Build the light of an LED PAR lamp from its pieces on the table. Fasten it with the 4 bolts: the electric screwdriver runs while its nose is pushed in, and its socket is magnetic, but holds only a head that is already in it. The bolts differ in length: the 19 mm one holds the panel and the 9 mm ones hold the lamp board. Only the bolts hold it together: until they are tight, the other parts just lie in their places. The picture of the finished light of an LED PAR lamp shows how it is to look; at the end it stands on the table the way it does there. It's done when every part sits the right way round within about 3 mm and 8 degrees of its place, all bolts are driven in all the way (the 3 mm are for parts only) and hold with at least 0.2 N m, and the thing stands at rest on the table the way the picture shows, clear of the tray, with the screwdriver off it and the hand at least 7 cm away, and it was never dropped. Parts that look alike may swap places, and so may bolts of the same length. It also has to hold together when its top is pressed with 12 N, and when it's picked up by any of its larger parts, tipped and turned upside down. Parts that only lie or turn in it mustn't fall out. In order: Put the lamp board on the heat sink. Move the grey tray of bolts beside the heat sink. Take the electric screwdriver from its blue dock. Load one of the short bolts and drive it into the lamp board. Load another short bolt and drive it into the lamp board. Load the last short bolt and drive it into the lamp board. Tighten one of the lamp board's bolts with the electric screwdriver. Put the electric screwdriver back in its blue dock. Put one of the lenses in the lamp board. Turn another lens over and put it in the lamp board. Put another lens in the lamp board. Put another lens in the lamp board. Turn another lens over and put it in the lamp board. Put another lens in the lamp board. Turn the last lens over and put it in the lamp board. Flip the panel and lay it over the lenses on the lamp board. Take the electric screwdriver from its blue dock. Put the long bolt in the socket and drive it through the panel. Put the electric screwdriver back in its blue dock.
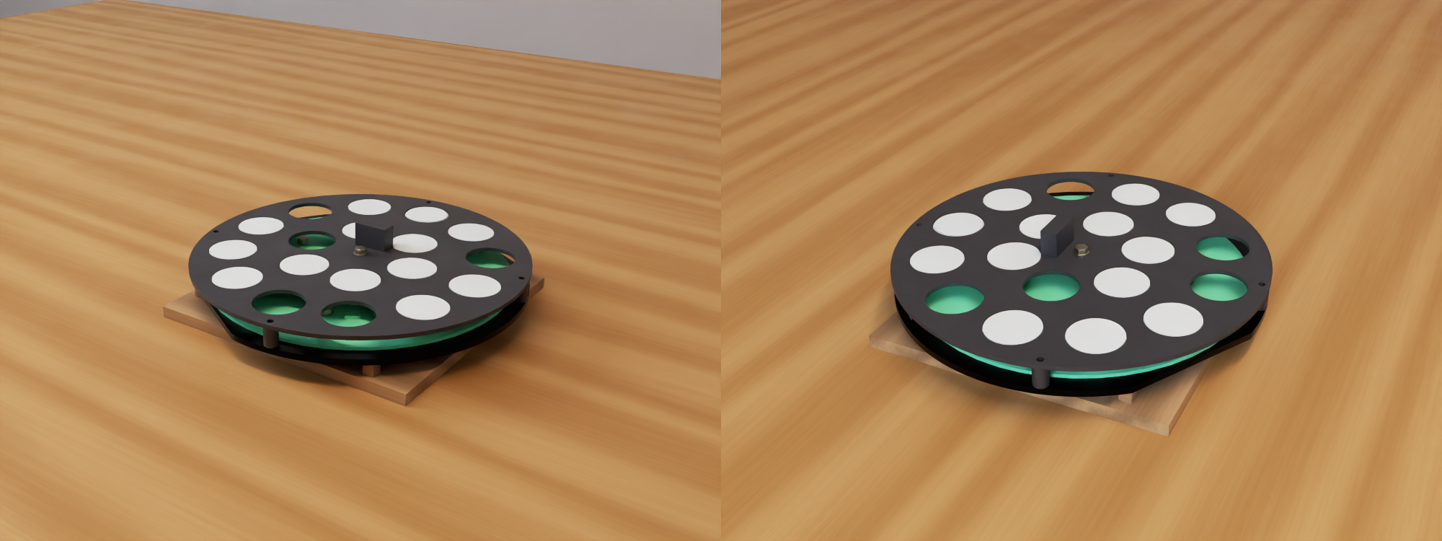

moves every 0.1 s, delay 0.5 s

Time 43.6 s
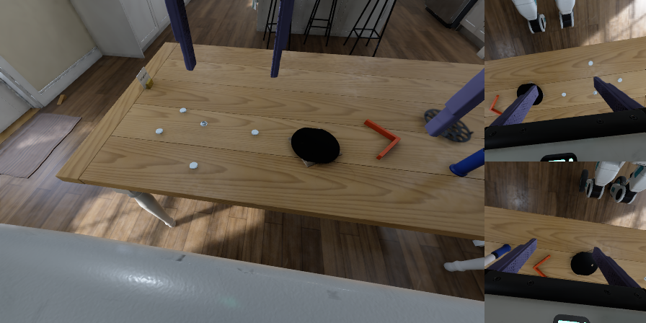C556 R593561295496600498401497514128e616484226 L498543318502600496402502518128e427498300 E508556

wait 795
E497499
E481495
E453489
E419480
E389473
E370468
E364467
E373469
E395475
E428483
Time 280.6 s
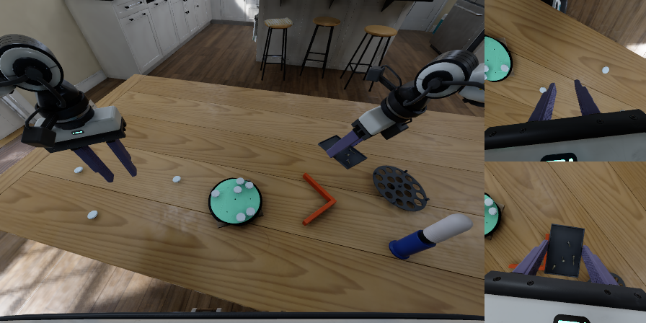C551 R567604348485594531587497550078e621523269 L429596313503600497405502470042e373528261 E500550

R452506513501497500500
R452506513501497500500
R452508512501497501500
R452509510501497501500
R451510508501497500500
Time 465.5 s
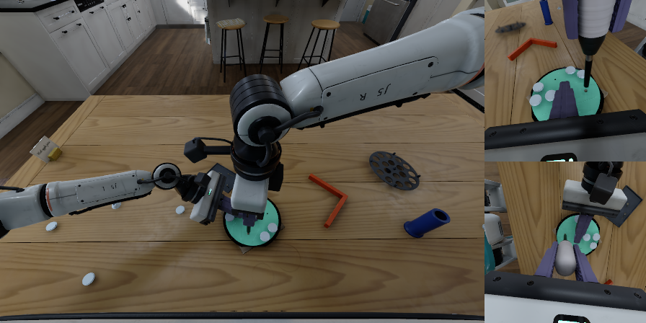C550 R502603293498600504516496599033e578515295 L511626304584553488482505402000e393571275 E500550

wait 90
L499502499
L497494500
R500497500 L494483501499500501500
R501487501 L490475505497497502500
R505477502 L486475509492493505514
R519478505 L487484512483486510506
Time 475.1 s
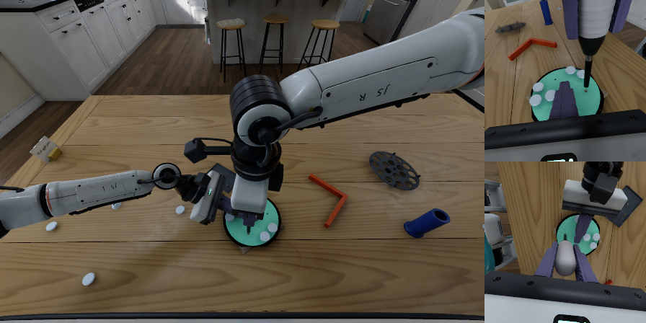C550 R502603293498600504516496599033e578515295 L511626304584553488482505402000e393571275 E500550

R536485508 L491496514476479514507
R546491510 L493502516474475516500
R550495511e546502478 L492503517474474516495
R550498512 L492503518475472516500
R550499513 L492503518476470516500
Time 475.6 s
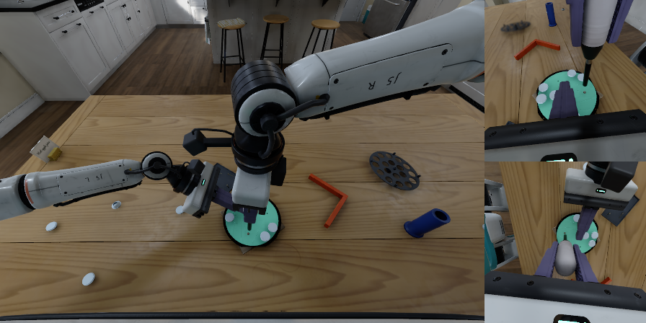C550 R504596294498600504516496599033e583512293 L506617308581557489491495401002e389562276 E500550

R550500513 L492503518478469516500e514477516
R549500512e534510471 L491503518479469515504
R548500511 L490502518480468515500
R546500510 L491501517482467515500
R539501509 L490504516484466515500
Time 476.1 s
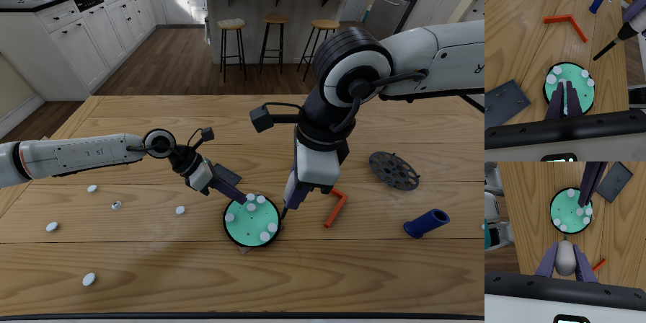C550 R530594300498600504516496599033e608516280 L500620318565575493544455422008e395551285 E500550

R529500509 L490502518485465514504
R515500505 L491502518487464514500
R505499502 L491502517488463514500
L491502517490463514500
L491502518491463513504
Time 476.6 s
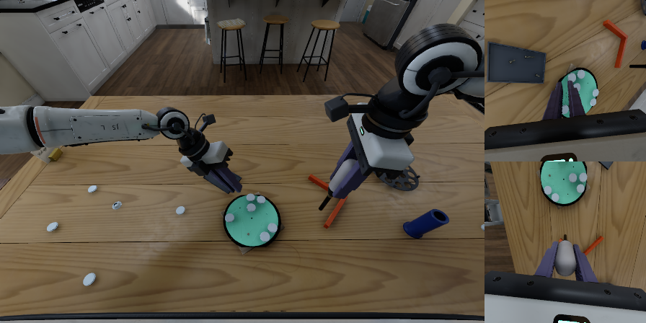C550 R556594306498600504516497599033e624522265 L492623327545589496588455483012e404540292 E500550

L490501518493462513500
L490501518494461513500
L491502517496461512500
L491503516498462512504
L492505514500466511500
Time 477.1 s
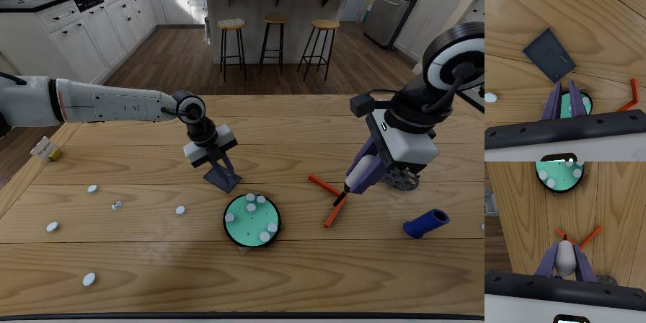C550 R562594308498600504516496599033e626523263 L485624334522597497583483553020e416532297 E500550

L495507511501473508500
L497512507501484505500
L498516504
L499512502
hold
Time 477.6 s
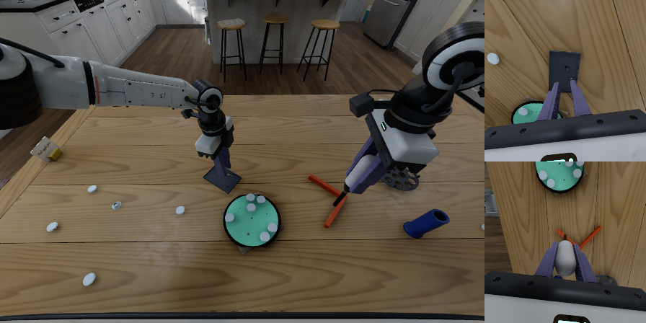C550 R562594308498600504516496599033e626523263 L481624340501600497528502596024e430528299 E500550

hold
hold
hold
hold
hold
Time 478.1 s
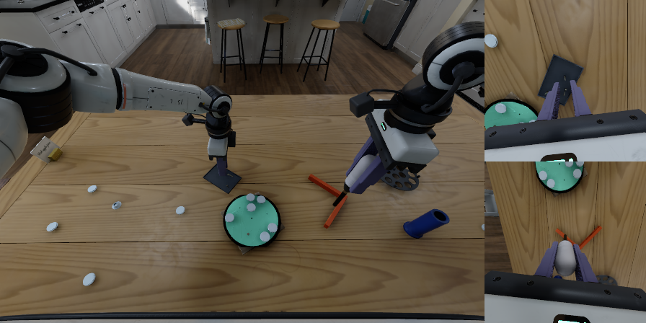C550 R561594308498600504516496599033e626523263 L480630342495600498508503600024e434531300 E500550

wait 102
L500500500500500500485
L500501500
L499503500500499500500
L499504500
L499505500500499499500
L499505501500499499500
L499505501500499500500
L500505500500499500500
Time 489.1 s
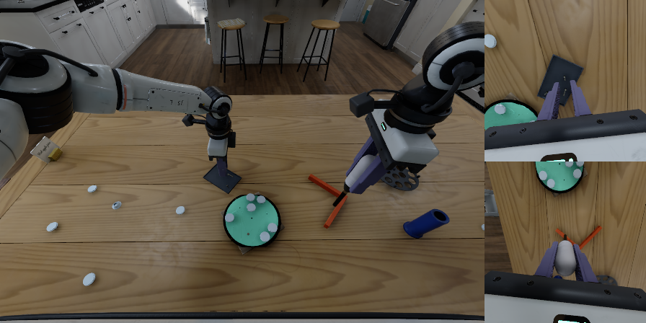C550 R561594308498600504516496599033e626523263 L480630342495600498508503600009e434532300 E500550

L500505500
L500504501
L500503501
L500502500
L500502499
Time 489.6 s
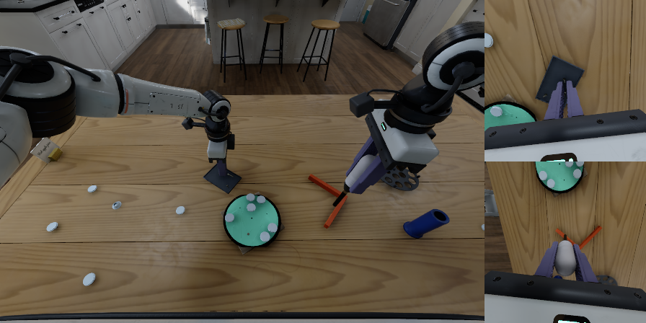C550 R561594308498600504516496599033e626523263 L479633342496600498506503600008e434534300 E500550

L501503499
hold
L500500500
hold
hold
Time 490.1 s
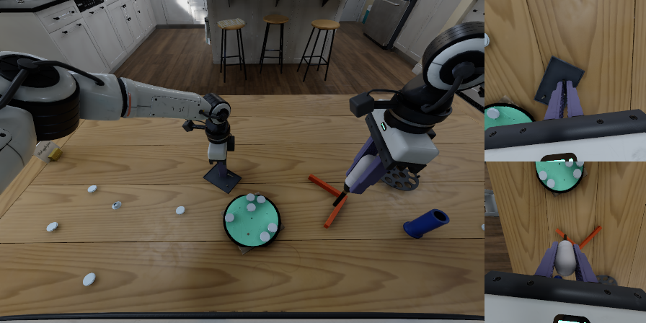C550 R561594308498600504516496599033e626523263 L479635342496600498506503600008e434535300 E500550

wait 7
L500500500500500500497
hold
hold
hold
hold
L500500500500500500497
hold
hold
L500500499500500500505
hold
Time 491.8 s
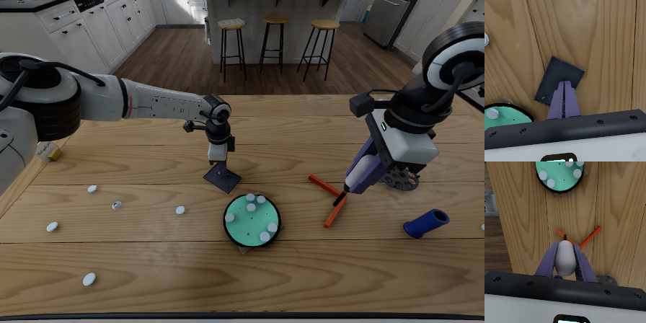C550 R562594308498600504516496599033e626523263 L480635342496600498506503600002e434535300 E500550

hold
hold
hold
hold
hold
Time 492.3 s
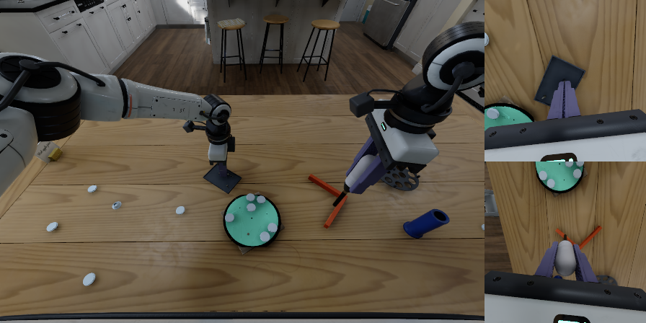C550 R561594308498600504516496599033e626523263 L480635342496600498506503600002e434535300 E500550

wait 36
R498499500500499500500 L500498500
R489497503500496500500 L500489500
R479495506500491500500 L500479500
R467494510500486500500 L498476498499503499500
R459493513500483500500 L496478495499509496500
R455492513500481500500 L497485495500520491500
R454491512501481501500e465489530 L499493495500531487500
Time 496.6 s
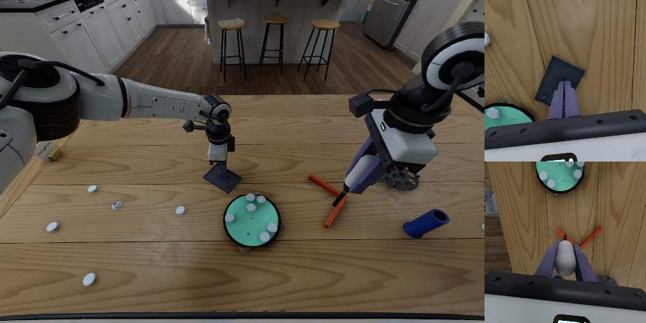C550 R559594308498600504513497599033e624523264 L480633342496600498506503600002e433534300 E500550

R454491512501481501500 L500497495502536485500
R454492513501481501500 L500497495504537484500
R454494513500481500500 L499497494506537484500
R454494513500481500500 L498497494508536483500
R455494513501480500500 L498498494511535482500
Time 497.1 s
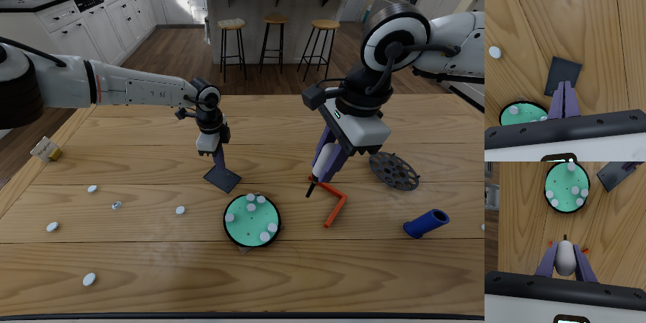C550 R538591313497600503481497598033e608519281 L478625341507600497535501594002e423530298 E500550

R455494514501480501500 L498498494513534482500
R455493514501481501500e455498510 L498497493514534482500
R456493514500481500500 L498497493516533482500
R458492514501482500500 L497497493518532482500
R462494512501484501500 L497496493520530481500
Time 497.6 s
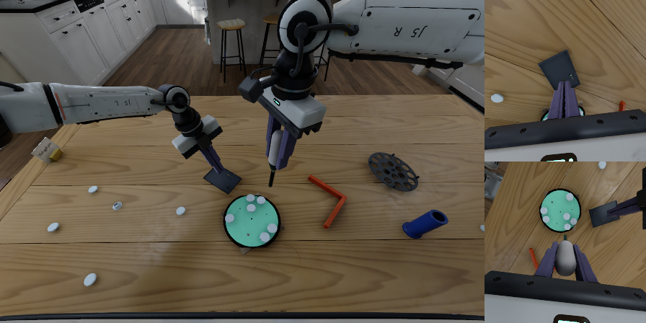C550 R512588319497600501447497584033e585518294 L477625341535593495582471549002e406540293 E500550

R474502508501488501500 L497497494522529481500
R487509504501494500500 L498497494523527480500
R496508502 L499496494524526480500
R500502501500500501500 L499496494526524480500
R501499500 L499496494528522480500
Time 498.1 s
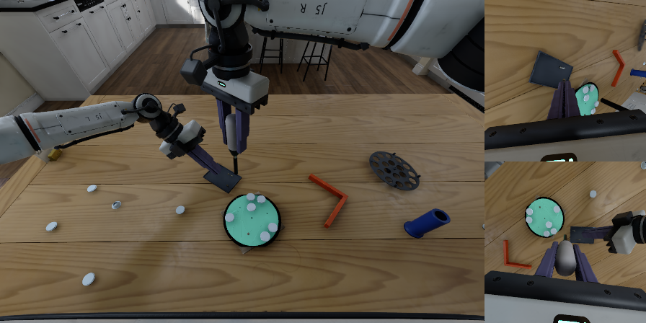C550 R489584326496600500421497561033e561517298 L478622340562578493577438482002e395552285 E500550

L500497494529521480500
L500496495530519480500e503519491
L501496495531517479500
L502496495532515479500
L503496495530512480500
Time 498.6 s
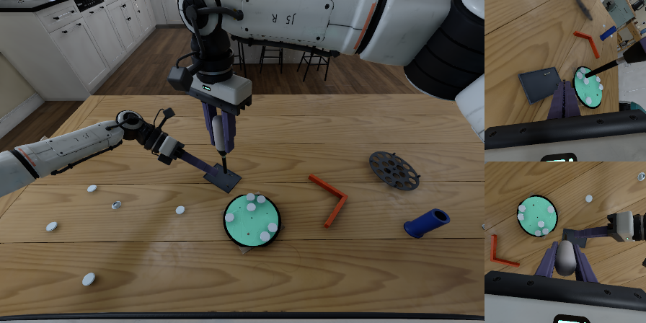C550 R486587327495600500418496557033e557519298 L479619338583555490530441425002e391565277 E500550

R500499500 L506496493522508485500
L509498490514504492500
L514499491507502496500
L517500493
L512500496
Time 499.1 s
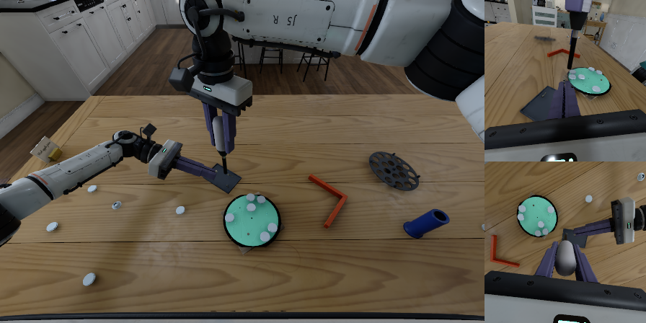C550 R486587327496600500418496557033e557519298 L480614334596526486489490401002e395576273 E500550

hold
hold
L500500500
hold
hold
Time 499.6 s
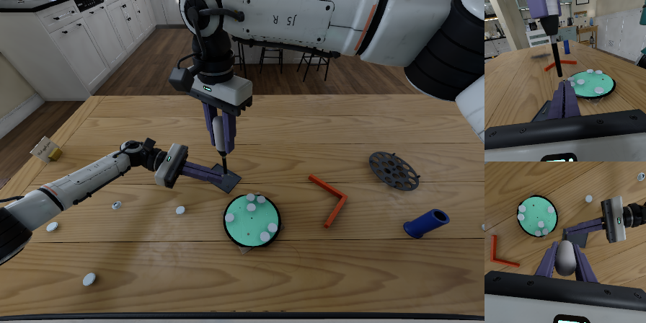C550 R485587327496600500418496557033e557519298 L486613329597520485484504401002e396580271 E500550

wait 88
R499499499
R498499498
R497500496
R497501495
R498501496
L500499500
R500500500
R500501500
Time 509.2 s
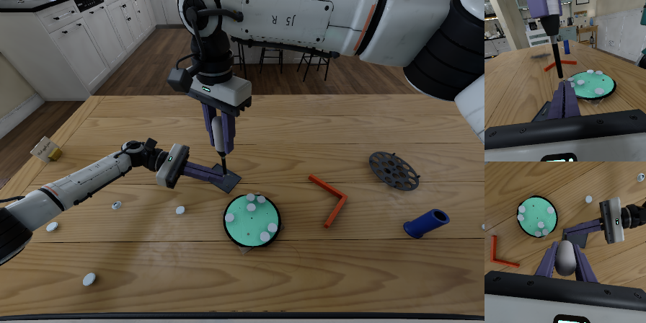C550 R485587326496600500418496557033e557519298 L486614330597520485484504401002e396580271 E500550

R500502500
R500502500
R500501500500505500500
R500501500500519500500 L500499501
R500500500500530500500
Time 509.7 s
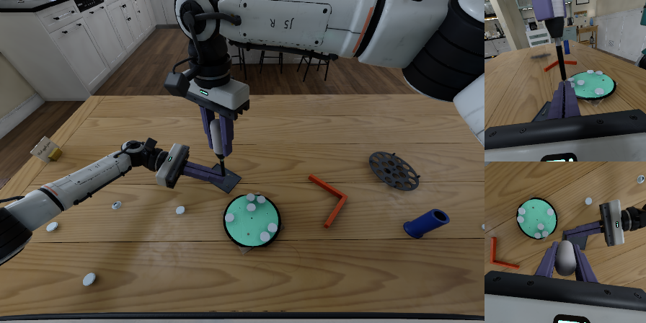C550 R484588325496600500418496557033e557519298 L486613330597520485484504401002e396580271 E500550

R500500500500533500500 L500499500
R500500500500534500500
R500500499500535500500 L501500500
R500499499500534500500
R499499499500534500500
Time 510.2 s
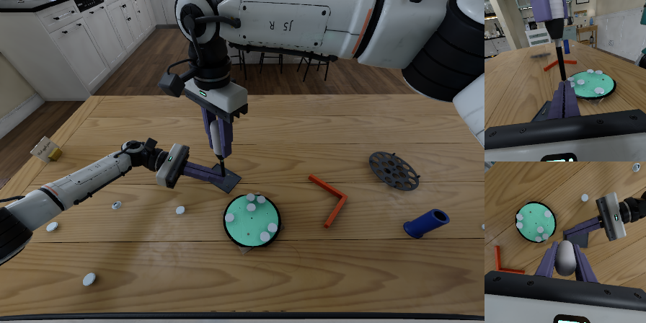C550 R484589326496600501435496576033e557519298 L486614330597520485484504401001e396580271 E500550

R499499500499534501500e498493498
R499499500499534501500
R499498499500534500500
R499498499500534500500
R499499499500529501500
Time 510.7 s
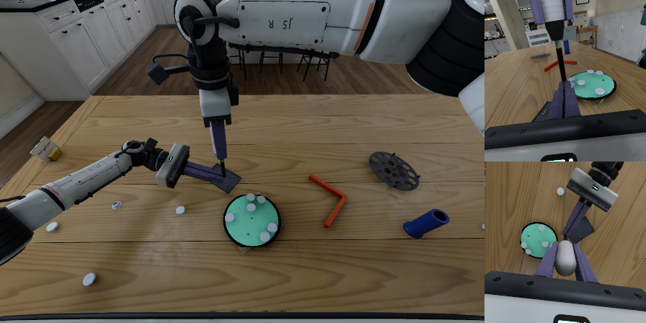C550 R484589328498600504494496600033e556517298 L486613330597520485484504401002e396580271 E500550

R500499499500516501500
hold
hold
hold
hold
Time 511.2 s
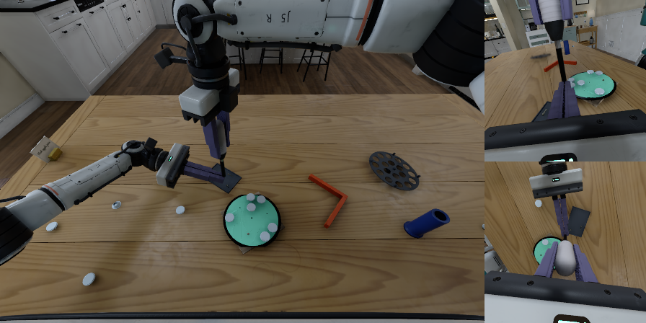C550 R485589329500600504553496585033e555513297 L486613330597520485484504401002e396580271 E500550

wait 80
L500501501500500500515
L500501501500500500512
hold
hold
hold
hold
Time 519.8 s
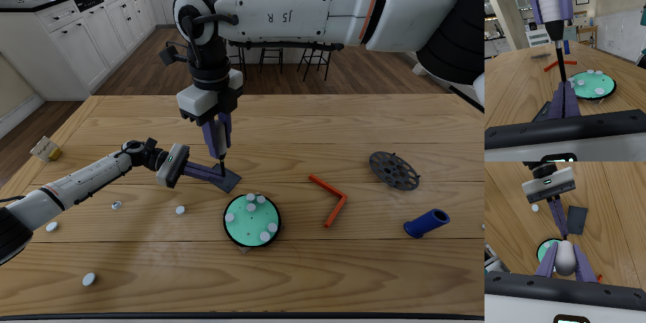C550 R485589329500600505556496582033e556513297 L486613330597520485484504401002e396580271 E500550

hold
hold
hold
hold
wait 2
R501495499
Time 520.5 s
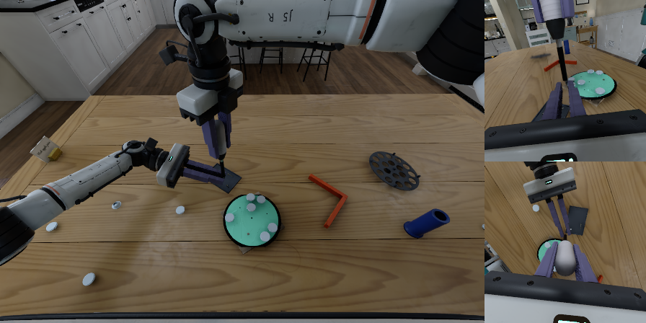C550 R485589329500600504557497582033e556513297 L486614330597520485484504401014e396580271 E500550

R504487498500499500500
R512487493500497500500 L504501495500500502503
R524496485500494500500 L511502487501500506500
R533505479500492500500 L519504478502500509496
R537507477499492500500 L525506472502500512500e486488495
R538508476499491499500 L529507466502500514495
R539508476499491499500 L531505464503500515500
R537511477499491499500 L530506467503500514497
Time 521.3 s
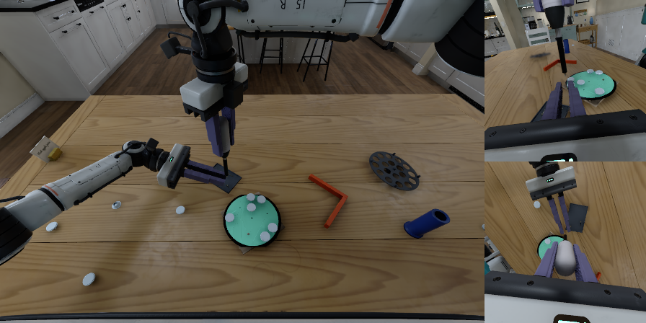C550 R491585325500600505552496585033e563511296 L489614327596524485484504401014e395579270 E500550

R533515479499492500500 L525508473502500512500
R523521485499494500500 L517512481501500508497
R510524493e507508500 L509515490
R501524498 L503513496500500501497
R499520500 L501507499500500500497
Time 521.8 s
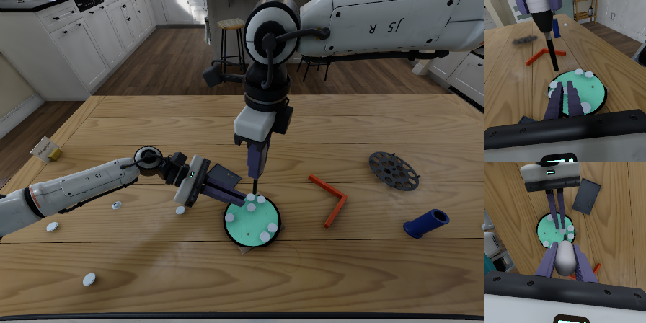C550 R511591312499600504537496593033e585512292 L505618310587548488483505402012e390572271 E500550

R500513500
R500505500 L500500500500501500497
hold
L500500500500500500500
hold
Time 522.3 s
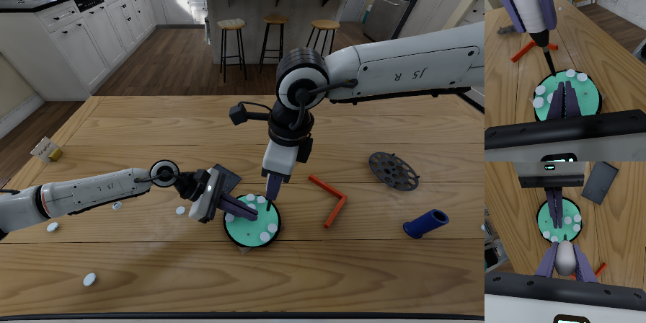C550 R517603308499600503532497595033e591517292 L511624304583554488483505402008e392573273 E500550

hold
hold
hold
hold
hold
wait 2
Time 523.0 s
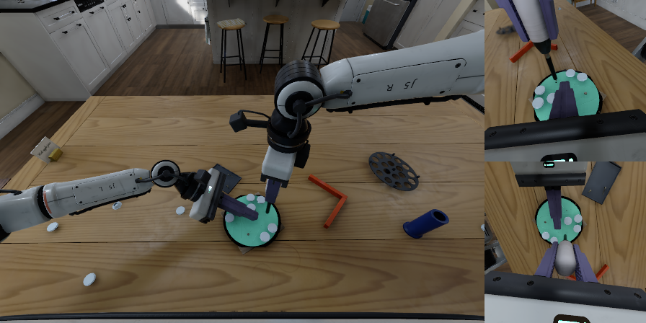C550 R517605308499600503532497595033e591518292 L511624304583554488482505402000e392573273 E500550

hold
hold
hold
hold
hold
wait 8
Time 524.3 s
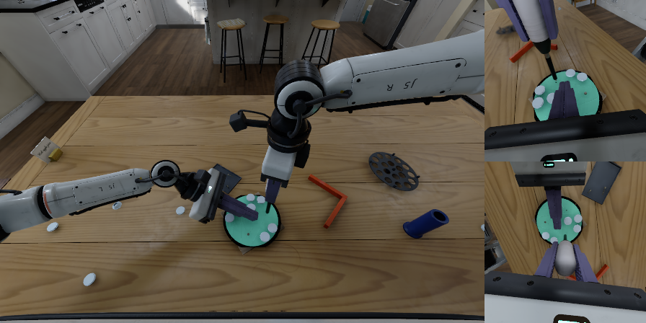C550 R517605308499600503533497595033e591518292 L511624304583554488482505402000e392573273 E500550

hold
hold
hold
hold
hold
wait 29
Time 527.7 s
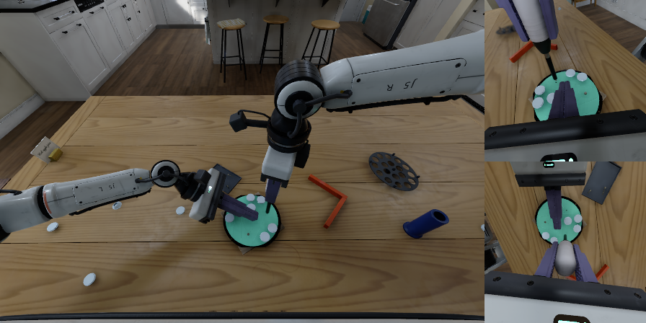C550 R517605308499600503533497595033e591518292 L511624304583554488482505402000e392573273 E500550

hold
hold
hold
hold
hold
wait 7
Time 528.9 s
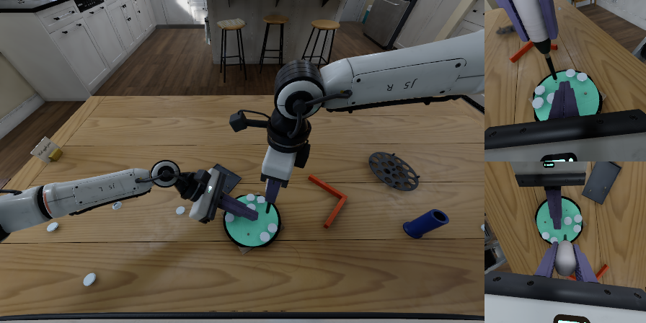C550 R517605308499600503533497595033e591518292 L511624304583554488482505402000e392573273 E500550

hold
hold
hold
hold
hold
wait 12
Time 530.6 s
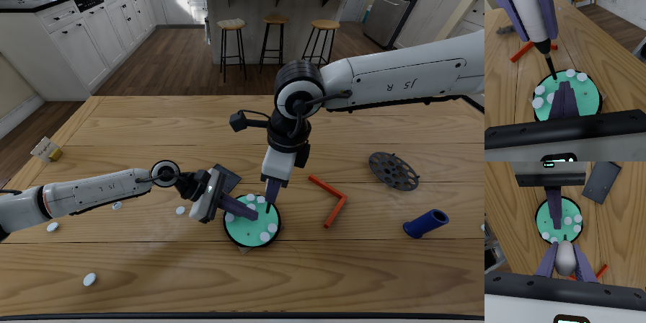C550 R517605308499600503533497595033e591518292 L511624304583554488482505402000e392573273 E500550

hold
hold
hold
hold
hold
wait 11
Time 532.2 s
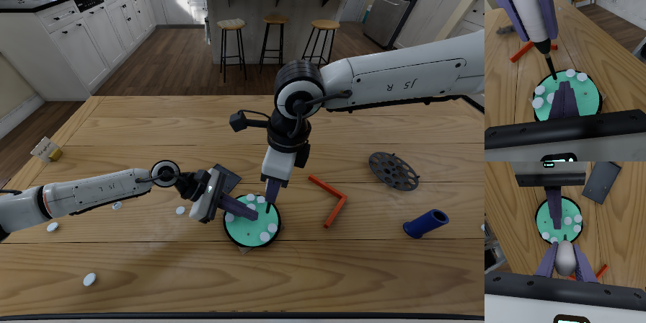C550 R517605308499600503533497595033e591518292 L511624304583554488482505402000e392573273 E500550

hold
hold
hold
hold
hold
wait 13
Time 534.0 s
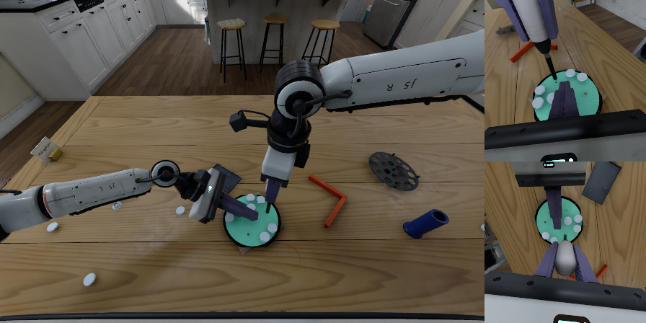C550 R517605308499600503533497595033e591518292 L511624304583554488482505402000e392573273 E500550

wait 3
R500500501
R500502502
R499504501
R499503500
R500502500
R500501500
R500501500
R500499500
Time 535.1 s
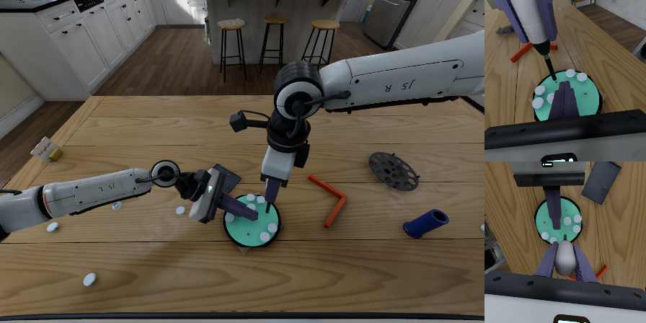C550 R516606308499600503533497595033e590519292 L511624304583554488482505402000e392573273 E500550

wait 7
L500501500
L500502499
L500503499
L500504500
L500505500
L499505500
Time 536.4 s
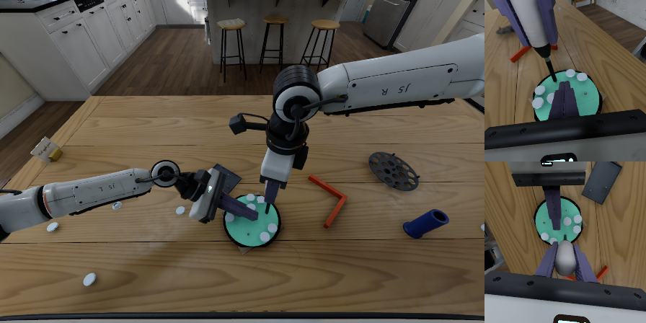C550 R516607308499600503533497595033e590519292 L511624304583554488482505402000e392573273 E500550

L499504500
L500503500
R501500500 L500503500
L500503501
R500501499
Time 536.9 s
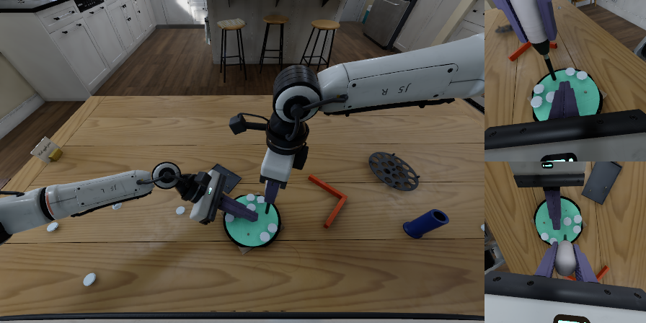C550 R516607308499600503533497595033e590519292 L511626304583554488482505402000e393574273 E500550

R499501499
R500501498
R501501498
R502501499
R502501501
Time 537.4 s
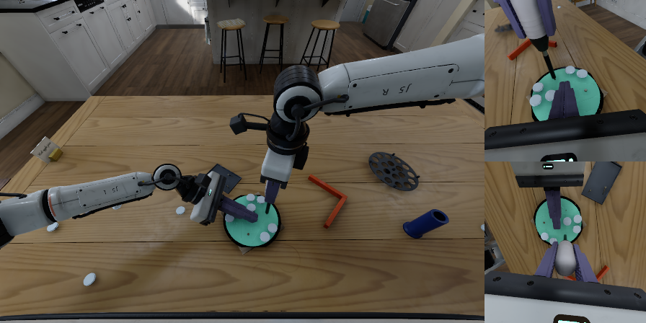C550 R517607309499600504533497595033e590519292 L511628305583554488482505402000e393575273 E500550

R501501502
R499501502500500499500
R498499500
R499498499
R500498499
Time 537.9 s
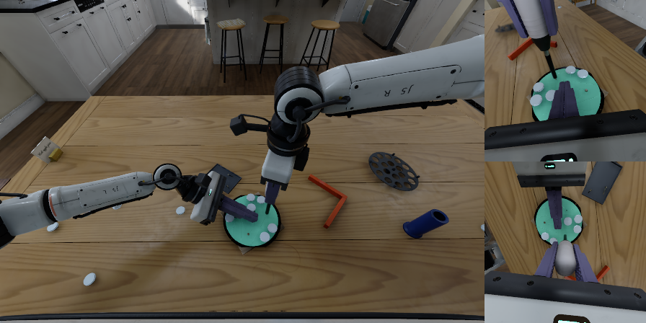C550 R517607308498600504532497595033e591519292 L511627305583554488483505402000e393575273 E500550

hold
R500499500
hold
hold
hold
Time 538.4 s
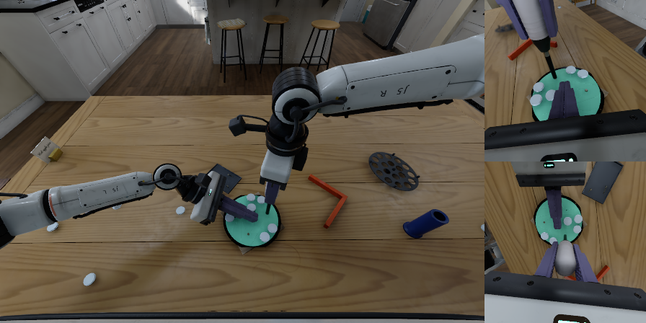C550 R517607308500600504532497595033e590519292 L511627305583554488482505402000e393575273 E500550

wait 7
R499500500
R500501500
R500502500
R500502500
R500502500
R500499500 L500500500500500500500
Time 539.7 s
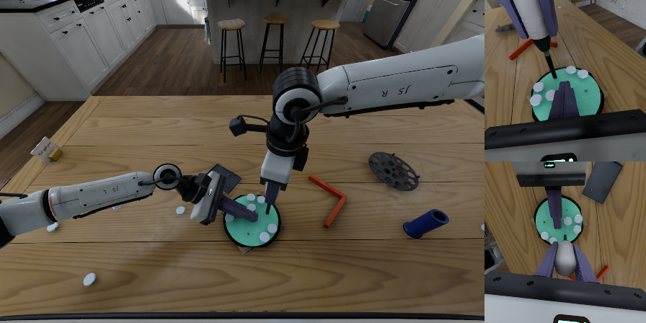C550 R517607308499600504532497595033e590519292 L511627305583554488483505402000e393575273 E500550

hold
hold
hold
hold
hold
hold
